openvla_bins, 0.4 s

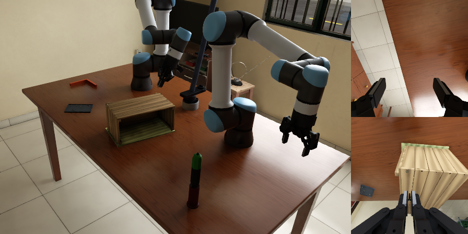R -76 -183 1626, -43 86 26, 55 48 -68, 6. L 429 106 1105, -4 87 50, -50 -45 74, 84. Camera 1638, 4 -87 -49

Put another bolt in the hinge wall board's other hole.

150 152 137 113 132 141 0 128 128 128 128 128 128 250
